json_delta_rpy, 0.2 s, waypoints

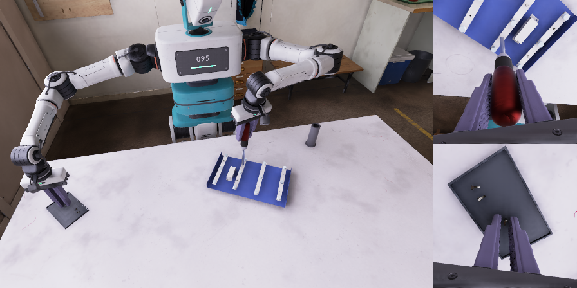R 407 -601 23, 0 0 -100, 7 -100 0, 13. L 360 113 195, -26 -7 -96, 28 -96 0, 35. Base. Camera 1037 -87 801, -73 10 -68, 17 98 -4

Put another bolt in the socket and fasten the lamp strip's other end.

{"right": {"position": {"x": -10.2, "y": -0.3, "z": 12.0}, "grip": 0.06}, "left": {"position": {"x": -0.3, "y": 0.5, "z": 0.3}, "rotation": {"roll": 0.0, "pitch": 0.0, "yaw": 0.4}, "grip": 0.19}, "base": {"forward": -0.1, "left": 0.0, "turn_left": 0.0}}
